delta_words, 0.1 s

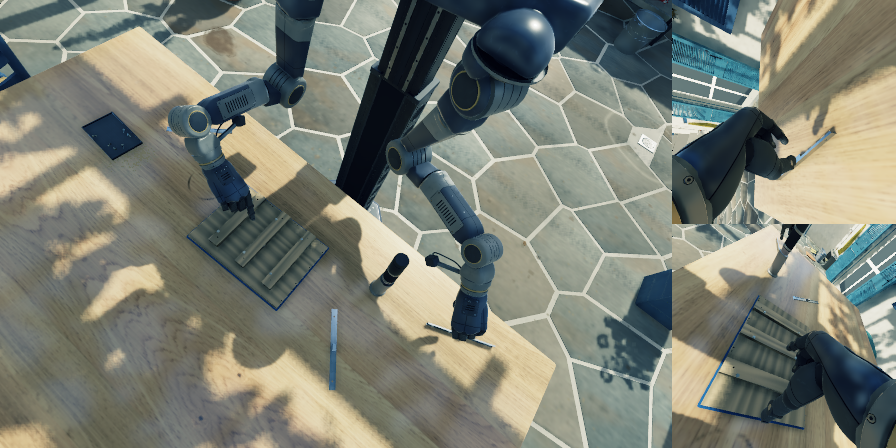R -119 814 431, 0 100 0, 70 0 -72, 71, tips 15 -12 123, 15 104 124, 6 44 74, -10 40 66, -21 39 59. L 456 836 133, 35 93 -14, 31 3 95, 10, tips 15 -29 125, 15 -64 125, 6 -44 74, -10 -40 66, -22 -39 59. Base. Camera 907, 15 89 42, 99 -17 0

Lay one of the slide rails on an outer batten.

R right 0 close 1t501500500i500501500m500499500r500500500l500500500 L down 7 tipaway 0 close 1t500500500i500499500m500500500l500500500 B500500500
